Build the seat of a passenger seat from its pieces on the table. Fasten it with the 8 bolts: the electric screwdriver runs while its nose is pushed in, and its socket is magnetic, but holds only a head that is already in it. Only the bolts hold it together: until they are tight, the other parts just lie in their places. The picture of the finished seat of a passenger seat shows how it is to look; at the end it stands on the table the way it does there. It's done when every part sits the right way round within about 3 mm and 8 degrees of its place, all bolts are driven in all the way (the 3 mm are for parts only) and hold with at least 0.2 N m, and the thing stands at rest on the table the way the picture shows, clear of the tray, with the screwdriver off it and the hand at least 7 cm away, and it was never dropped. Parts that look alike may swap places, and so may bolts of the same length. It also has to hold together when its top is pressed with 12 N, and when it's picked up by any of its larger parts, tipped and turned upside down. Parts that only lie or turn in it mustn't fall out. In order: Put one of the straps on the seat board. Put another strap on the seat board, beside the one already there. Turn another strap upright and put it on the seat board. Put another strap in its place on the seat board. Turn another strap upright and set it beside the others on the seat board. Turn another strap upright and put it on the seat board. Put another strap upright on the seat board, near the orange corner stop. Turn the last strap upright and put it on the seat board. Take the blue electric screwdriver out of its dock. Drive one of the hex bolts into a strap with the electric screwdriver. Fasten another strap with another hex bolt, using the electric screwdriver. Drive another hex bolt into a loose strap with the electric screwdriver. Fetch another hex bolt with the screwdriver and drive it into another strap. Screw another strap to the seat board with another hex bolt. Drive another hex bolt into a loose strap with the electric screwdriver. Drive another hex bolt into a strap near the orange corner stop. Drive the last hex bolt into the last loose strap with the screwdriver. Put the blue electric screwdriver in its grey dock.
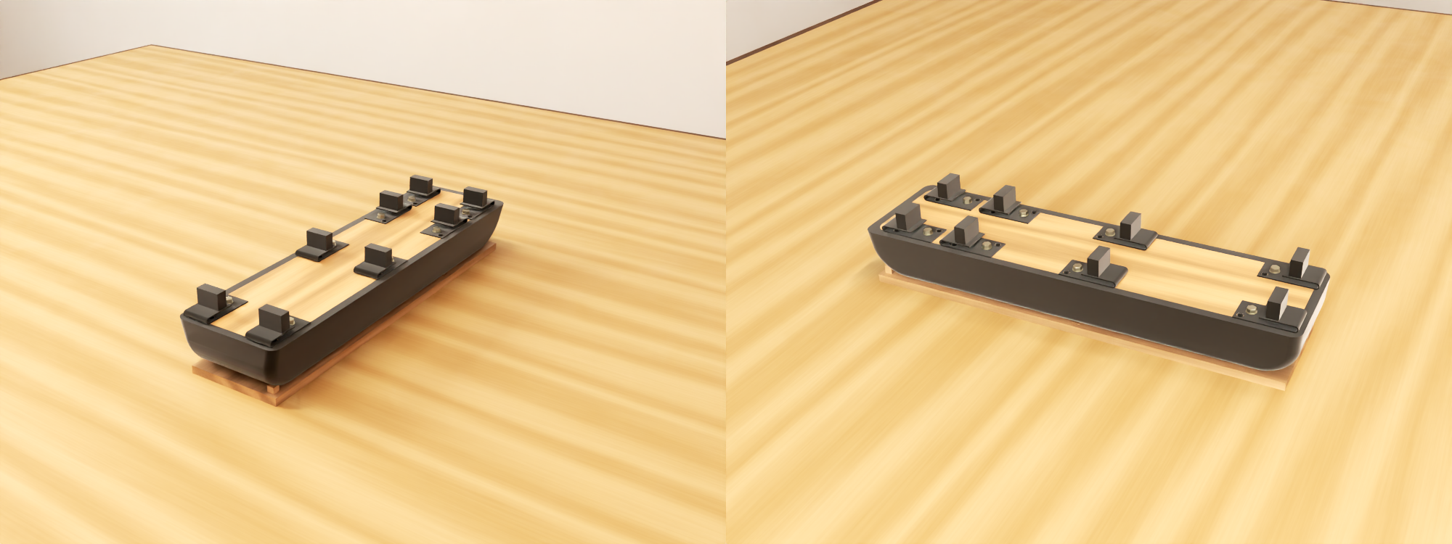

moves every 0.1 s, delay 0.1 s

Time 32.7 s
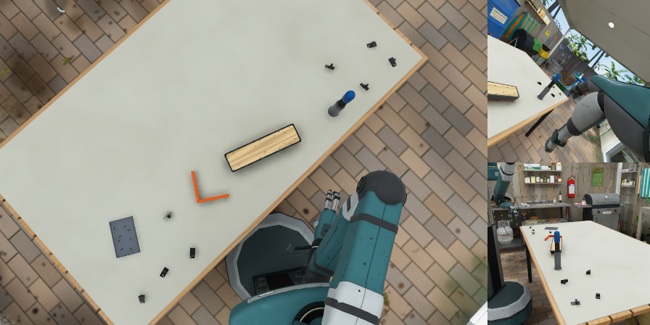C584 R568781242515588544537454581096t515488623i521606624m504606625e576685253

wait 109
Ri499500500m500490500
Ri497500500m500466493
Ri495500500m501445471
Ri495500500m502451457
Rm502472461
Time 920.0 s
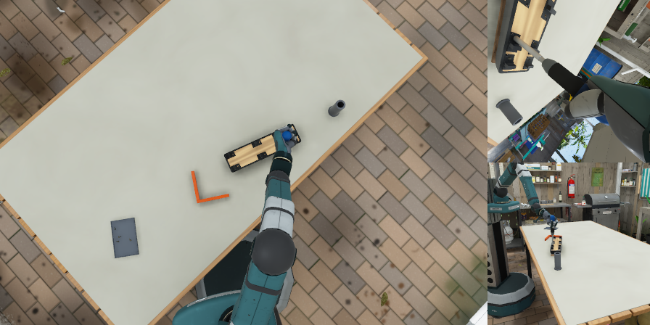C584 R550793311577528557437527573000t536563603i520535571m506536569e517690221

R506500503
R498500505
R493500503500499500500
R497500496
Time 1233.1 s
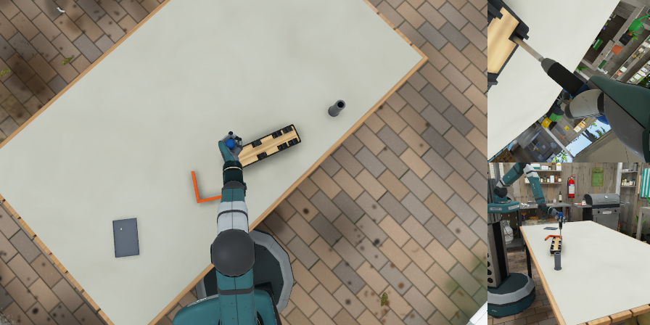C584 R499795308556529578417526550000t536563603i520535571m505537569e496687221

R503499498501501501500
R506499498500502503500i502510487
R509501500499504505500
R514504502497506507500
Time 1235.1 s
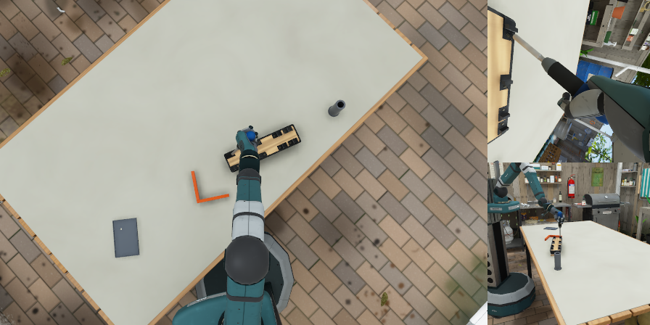C584 R515795310561557555427512567000t536563602i519535571m506537569e503683218

R499499500500500501500
hold
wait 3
Ri502510486
hold
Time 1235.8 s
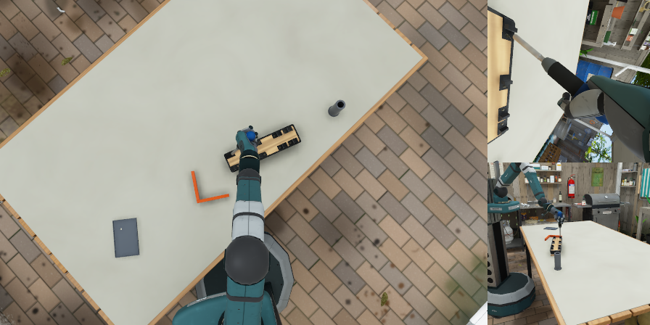C584 R515795310561557555427512568000t536563602i519535571m506537569e503683218

hold
hold
hold
hold
hold
hold
hold
hold
hold
Rm500509485
hold
hold
hold
hold
Ri501510487
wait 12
Ri502510487
hold
hold
hold
hold
hold
hold
hold
hold
hold
hold
hold
Rm501509485
hold
hold
hold
hold
hold
hold
hold
hold
hold
Ri501510487
hold
R495496498500499500500
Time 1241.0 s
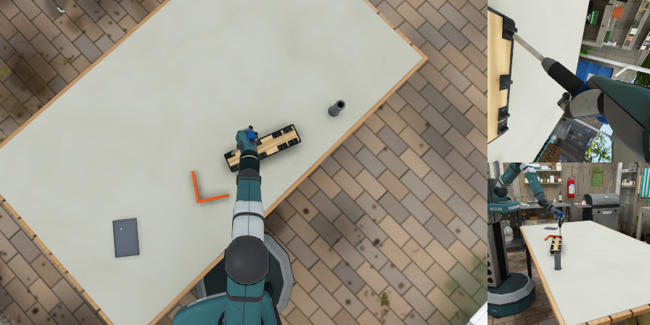C584 R515795310561557555427512568000t536563603i520535571m506537569e503683218

R490492495500498500500
R480488489500496499500
R470486484501493499500
R460489480501491499500
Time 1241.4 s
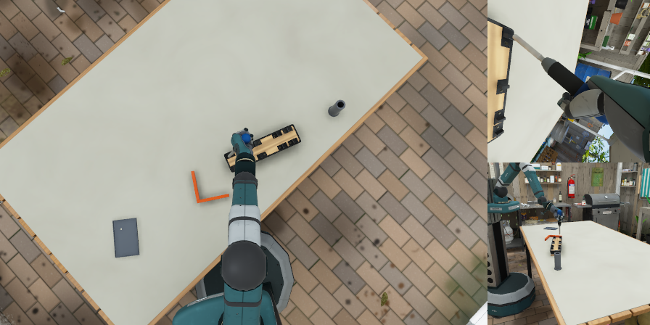C584 R509791307559555559424513564000t536563602i519535571m506537569e501680215

R454494478501490498500
R452498477501489498500
R452501476502488498500
R452502475502488498500
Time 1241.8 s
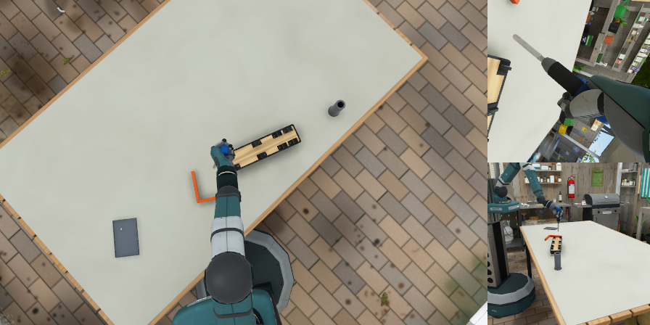C584 R490789297551552569416514552000t536563602i519535571m506537569e494675210

R451502474502487498500
R450501474502487499500i502510487
R450501475502487499500
R450500475502487499500
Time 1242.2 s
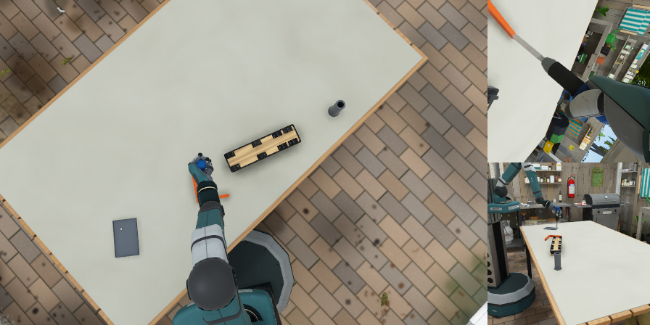C584 R470790287539547579408515537000t536563603i520535571m506537569e485674208

R449500475502486499500
R450501475502486498500
R450502474502486498500
R450502475502486499500
